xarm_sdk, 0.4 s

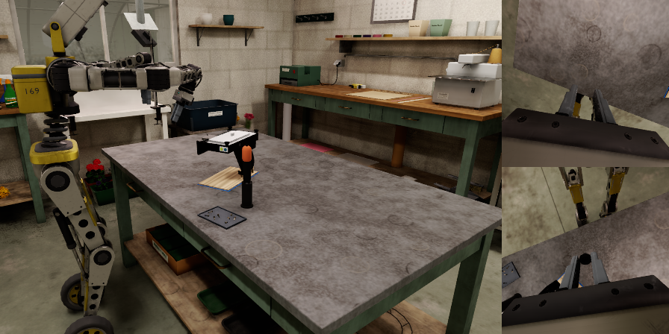R 439 -110 1029, -43 0 -90, -1 100 1, 22. L 401 258 1051, -2 -1 -100, 35 -94 0, 30. Base. Camera 30 -1643 1336, 43 85 -32, 89 -45 0
right.set_servo_cartesian([439.5, -110.1, 1028.8, 179.3, -25.7, -179.1])
right.set_gripper_position(168)
left.set_servo_cartesian([400.6, 258.3, 1051.0, 179.9, 1.0, 20.5])
left.set_gripper_position(232)
base.move(0.0, 0.0, 0.0)

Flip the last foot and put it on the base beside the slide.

right.set_servo_cartesian([450.1, -131.7, 1024.0, 179.3, -15.6, -153.6])
right.set_gripper_position(89)
left.set_servo_cartesian([400.2, 259.5, 1051.2, 180.2, 0.0, 20.1])
left.set_gripper_position(236)
